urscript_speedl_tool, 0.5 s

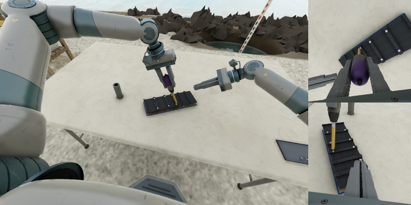R 243 468 503, -80 57 18, 23 0 97, 2. L 77 400 449, 38 92 -7, -90 39 21, 33. Base. Head 14 50. Camera 1331, 0 77 64, 100 0 0

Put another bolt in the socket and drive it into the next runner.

speedl(in_tool([-0.001, 0.000, -0.001, 0.00, 0.00, 0.00]), a=5) # right
rq_move(255) # right
speedl(in_tool([-0.118, -0.111, -0.094, 0.12, 0.00, 0.00]), a=5) # left
rq_move(255) # left
set_base([0.000, 0.000, 0.000])
set_head([0.00, 0.00])
